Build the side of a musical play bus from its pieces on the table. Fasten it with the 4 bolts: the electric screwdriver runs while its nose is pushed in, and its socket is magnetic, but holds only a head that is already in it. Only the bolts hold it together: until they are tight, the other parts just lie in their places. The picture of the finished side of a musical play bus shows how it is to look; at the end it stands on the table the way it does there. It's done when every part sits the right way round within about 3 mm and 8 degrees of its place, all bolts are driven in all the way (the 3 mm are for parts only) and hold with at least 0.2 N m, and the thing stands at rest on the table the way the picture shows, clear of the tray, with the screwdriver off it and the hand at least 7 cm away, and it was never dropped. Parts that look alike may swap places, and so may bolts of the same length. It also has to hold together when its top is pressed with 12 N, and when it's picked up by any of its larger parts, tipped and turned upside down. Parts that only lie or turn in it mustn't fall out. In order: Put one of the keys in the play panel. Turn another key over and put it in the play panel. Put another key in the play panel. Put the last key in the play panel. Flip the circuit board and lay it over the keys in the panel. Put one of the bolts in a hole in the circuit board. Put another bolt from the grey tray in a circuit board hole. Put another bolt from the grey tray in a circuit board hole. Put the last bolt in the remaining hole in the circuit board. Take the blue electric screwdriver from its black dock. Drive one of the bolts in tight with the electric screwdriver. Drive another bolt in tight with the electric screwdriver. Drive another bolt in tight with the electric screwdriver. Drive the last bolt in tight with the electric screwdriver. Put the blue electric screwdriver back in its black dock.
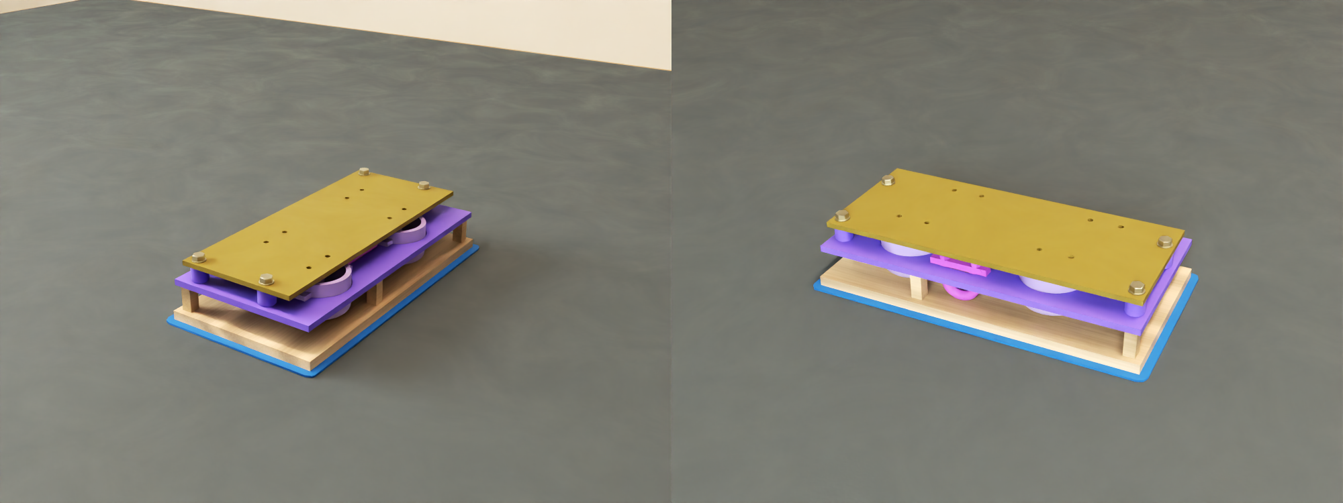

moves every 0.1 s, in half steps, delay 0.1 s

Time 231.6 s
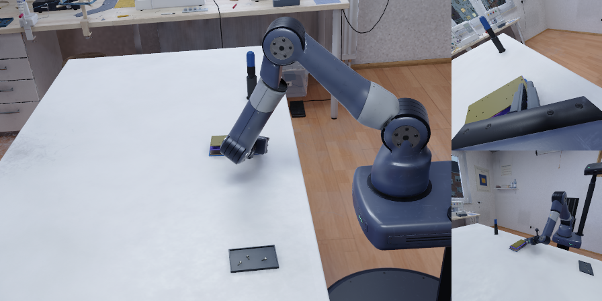C531 R510717624529539587594507466006e527617565

hold
R500504502
R500504500
hold
R502504500
hold
R501504502
R501502502
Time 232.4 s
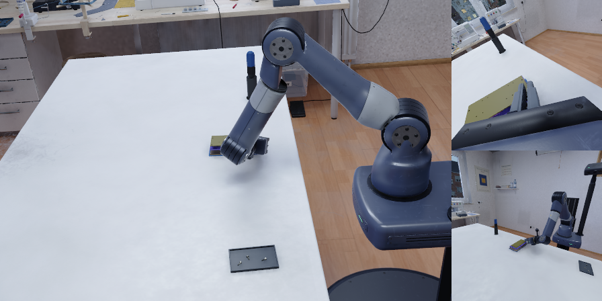C531 R510717624529538588594507466006e527617565

hold
hold
hold
R500504500
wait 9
R502504500500500500514
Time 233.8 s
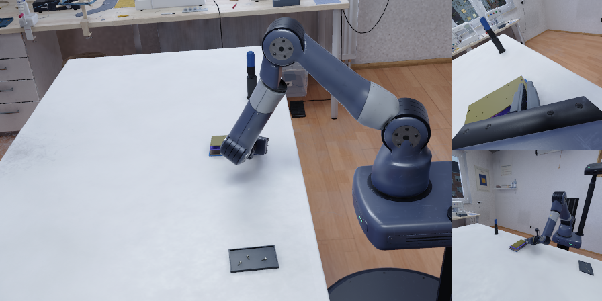C531 R510717624529538588594507466006e527617565

R502504500500500500507
hold
R500498500498500501500
hold
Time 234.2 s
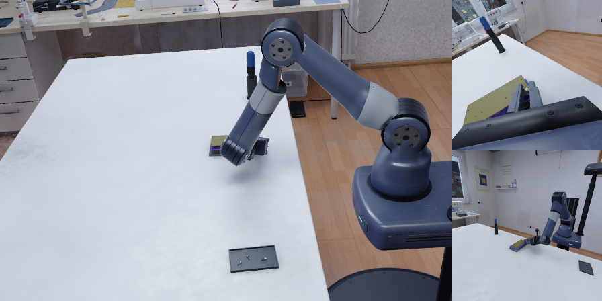C531 R510717624529538588594507466013e526618565

hold
R502500500
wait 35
R502498500
R502494500
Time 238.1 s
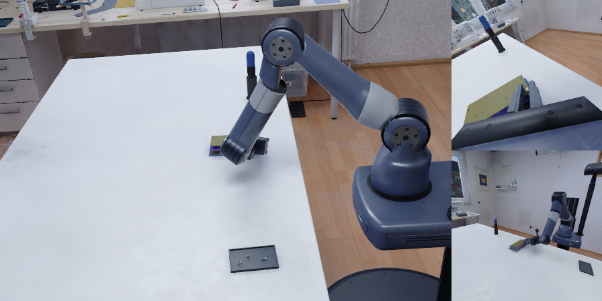C531 R510717624529539587594507466013e527618565

R500490498
R499488494
R497486485498500500500
R496484474494498499500
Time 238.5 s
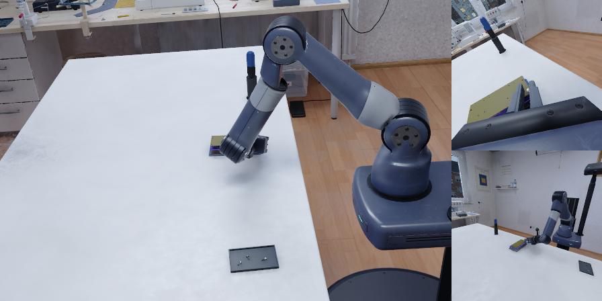C531 R509716623529539587594507466013e528616564

R494484455486498497500
R495488435479498495503
R493490416473496494500
R490490403468494495500
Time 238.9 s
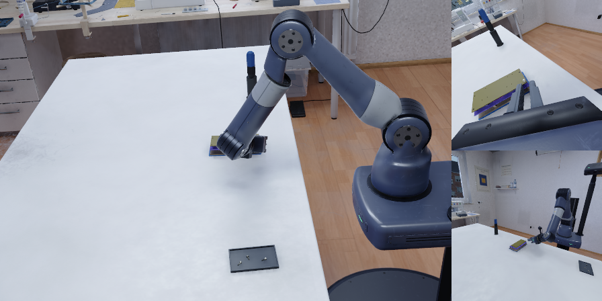C531 R508713611529549582594500467016e531611559

R490492397466494494496
R492496395465492494500
R490500395464490496500
R490504395464490498500
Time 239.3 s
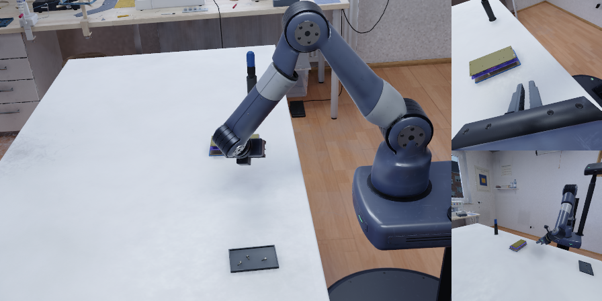C531 R505711589527567570596489474012e537604549

R490506395464488498500
R488508396466486498500
R487510392463486499500
R486508394463486499500
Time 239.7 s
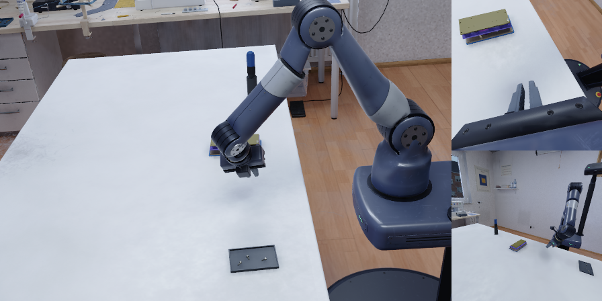C531 R502713566522582553598482488012e543600542

R488508394465484502500
R488508394465484502500
R489508392464482504500
R489510392464482506500
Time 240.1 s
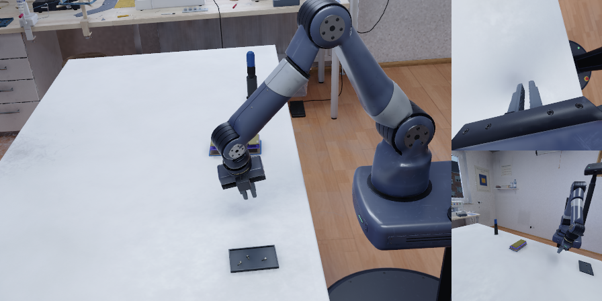C531 R500715542516593532598482505012e546598537

R491512393466482506500
R490514395466482506500
R490516397468482507500
R489516401470482507500
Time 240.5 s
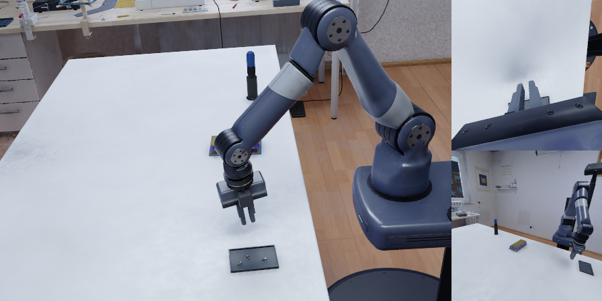C531 R497718519509599510597489522012e547598532

R491516418474486506500
R492516438478490505500
R495516460486494505500
R498514481493496503500
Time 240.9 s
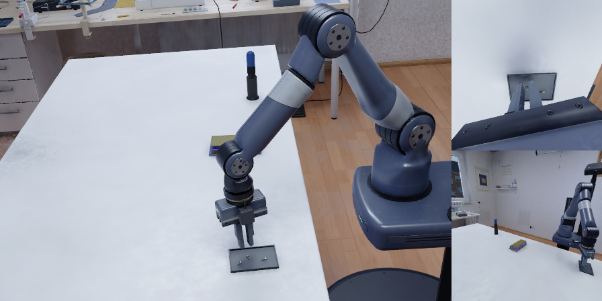C531 R495721502504600493595498532012e546600528

R501510494496498501500
R502508500
hold
hold
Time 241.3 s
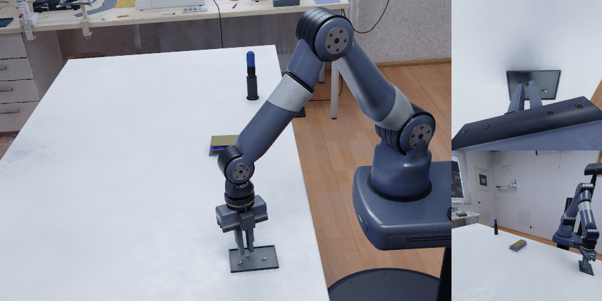C531 R495724501504600491594500534012e545601527

hold
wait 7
R500504502
R501510502
R501512502
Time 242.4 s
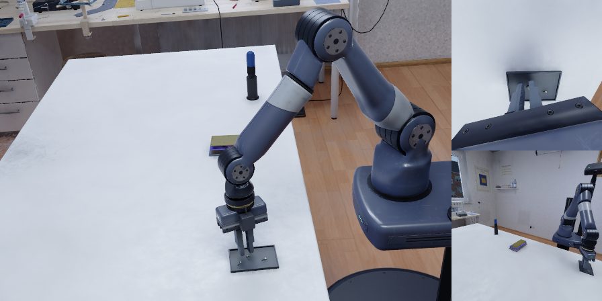C531 R495724501504600491594500534012e544601527

R501510502
R501510502
R501510502
R502506500
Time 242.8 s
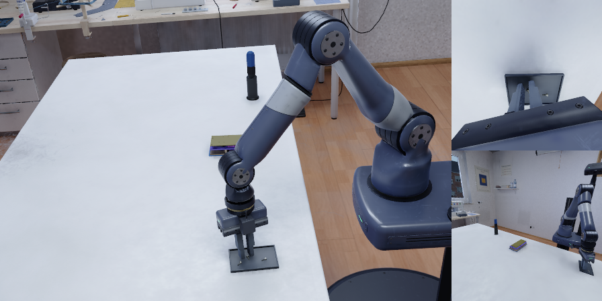C531 R495727501504600491594500534012e543603526

R502498500
hold
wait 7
R500500502500500500488
hold
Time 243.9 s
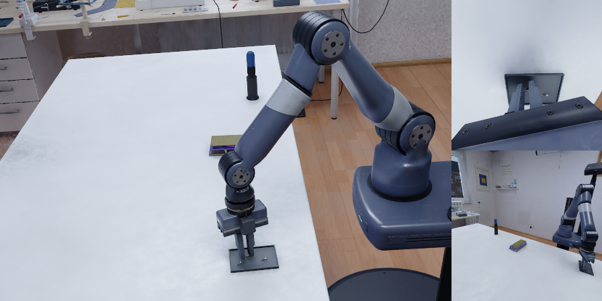C531 R495727501504600491594500534012e543603526

hold
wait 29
R502498500
R501496502
R501492502
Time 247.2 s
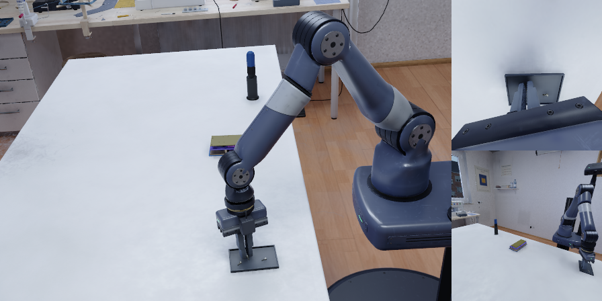C531 R495727501504600491594500534006e543603526

R501488502
R499484512504500501500
R496480526508502502500
R491478547514504501500
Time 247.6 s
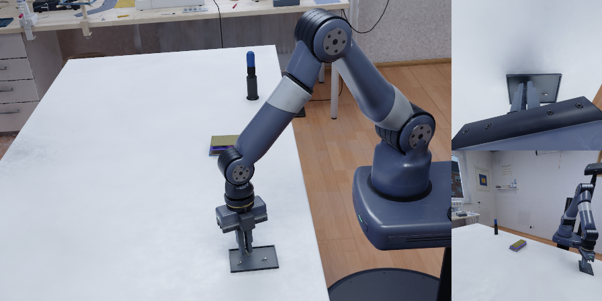C531 R495724503503600493594499533006e544602527

R487478571520504501500
R485476589526506502500
R486474602530508503500
R486478610532506504500
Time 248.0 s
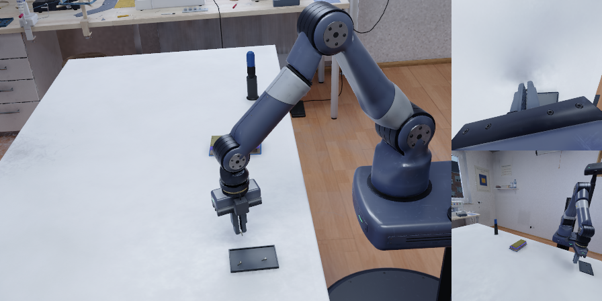C531 R492719519502600509596495529006e545599531

R483480613534506504500
R481482613535508506500
R482486609534506506500
R482488611534506506500
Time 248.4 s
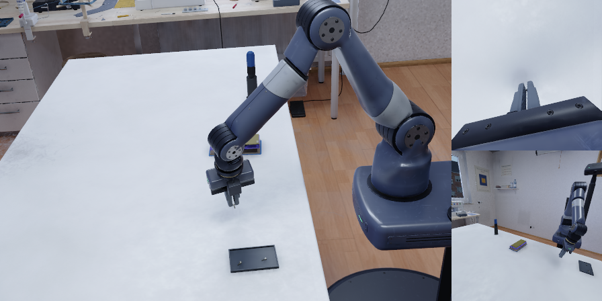C531 R488715543500595533597492522006e545598536

R479486614535506508500
R479486612533504508500
R480486610533504508500
R480486608533504510500
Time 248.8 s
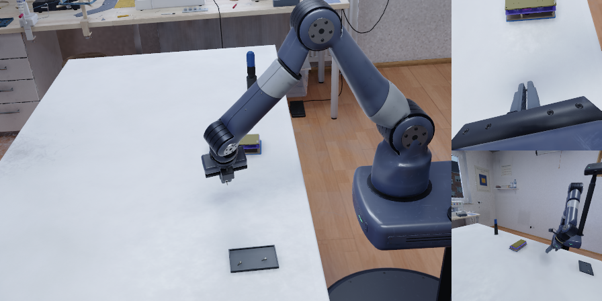C531 R484713567498584554598492517006e542600541

R482486609533502510500
R484490609533500510500
R482492609532500512500
R480494608532500512500
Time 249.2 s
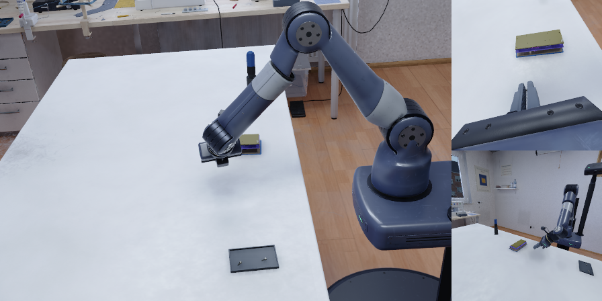C531 R480710591493568573599495514006e537604547

R480494608530498511500
R481496605528496513500
R480498600528496513500
R482504584522496509500
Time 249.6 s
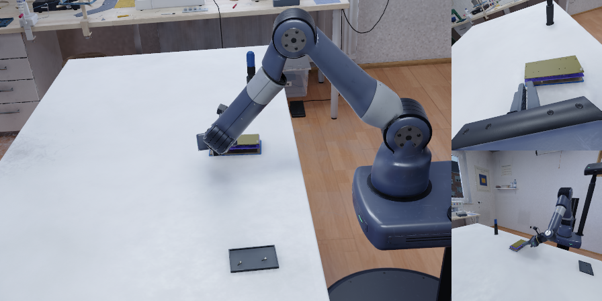C531 R475709614487550585599501514006e532610556

R487510563517496506500
R493514539511496505500
R497514520507498504500
R500512508
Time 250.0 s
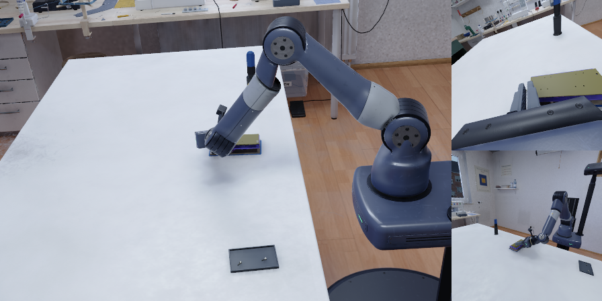C531 R473712626483540590598504517006e527616563

R501508502
R500504500
hold
hold
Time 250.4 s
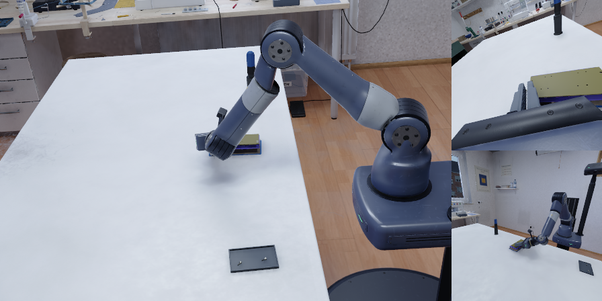C531 R472713627483539591598504517006e526618564

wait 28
R504500501
R504504499
R504508499
R502508500
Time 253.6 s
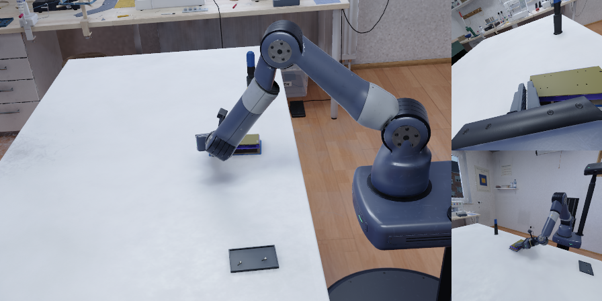C531 R473714626483539590598504517006e526619564

R502506500
R502504500
hold
hold
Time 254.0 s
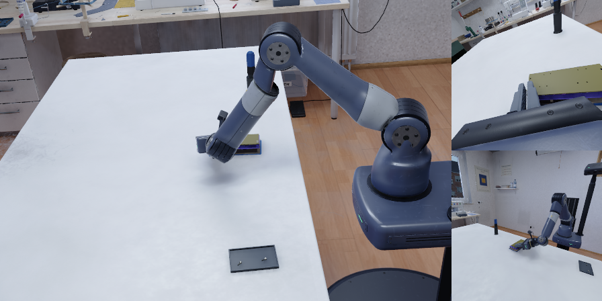C531 R473715626483539591598504517006e525620564

R500500500
R502502499
hold
R504500501
R501498502
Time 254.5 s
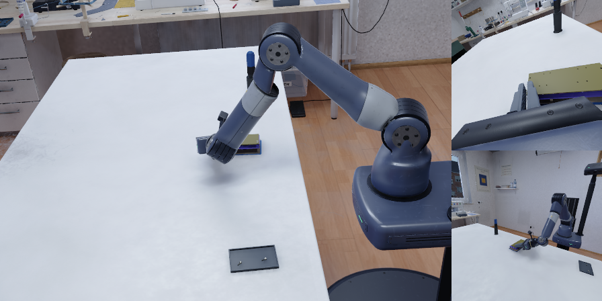C531 R473716626483539591598504517006e525620564

hold
R500500500
hold
hold
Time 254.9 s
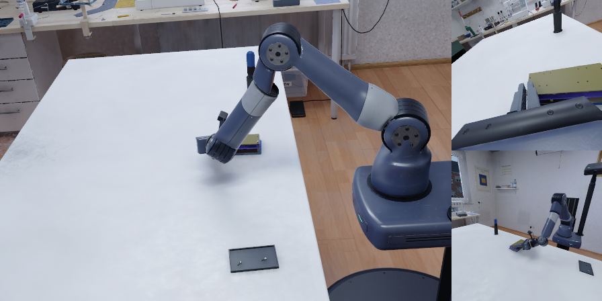C531 R473716626483539590598504517006e525620564

R502500499
R502502500
hold
R501500502
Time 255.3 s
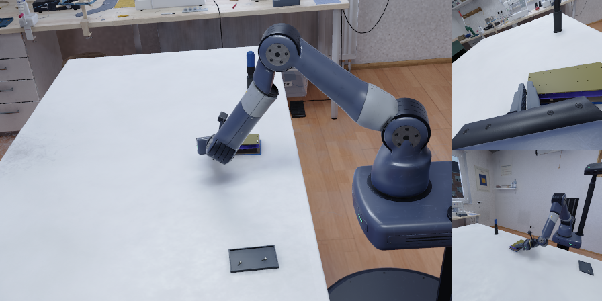C531 R473717626483539590598504517006e524621564

R502500500
hold
hold
R502500500
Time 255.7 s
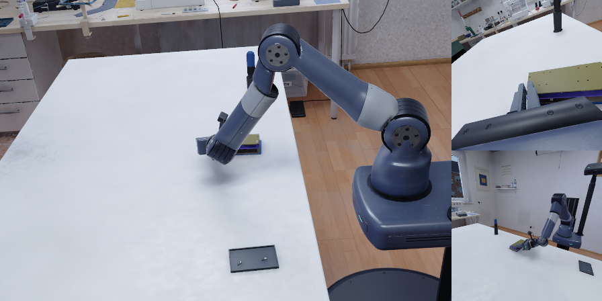C531 R473717626483539591598504517006e524621564

hold
hold
hold
hold
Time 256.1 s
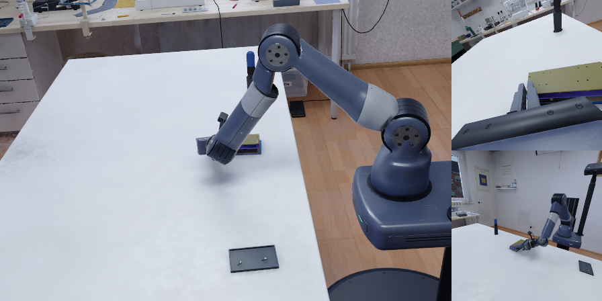C531 R473717626483539591598504517006e524621564

hold
hold
hold
hold
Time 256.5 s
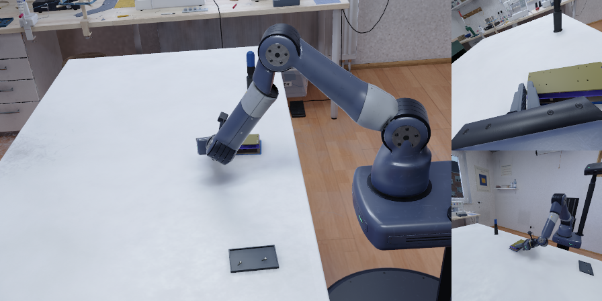C531 R473717626483539591598504517006e524621564

hold
hold
R502500500500500500514
R502500500500500500507
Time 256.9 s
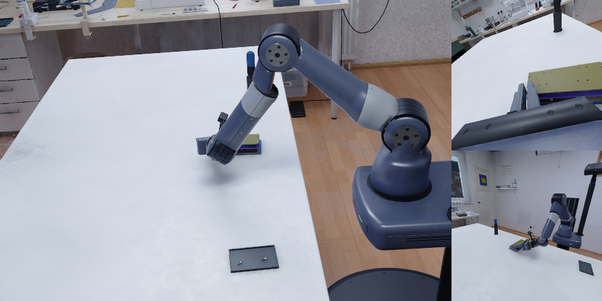C531 R473717626483539591598504517007e524621564

hold
hold
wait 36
R502496499
R503490497
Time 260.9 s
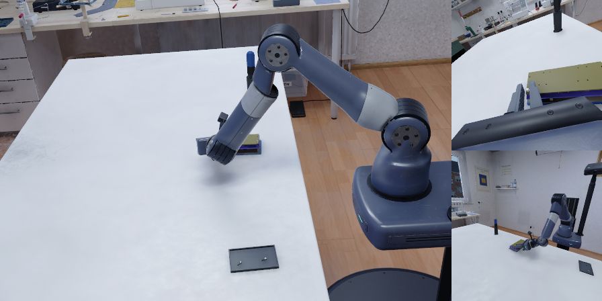C531 R473717626483539591598504517013e524621564

R503486495
R504484482495502503500
R507484469491504504503
R511486447486508509500
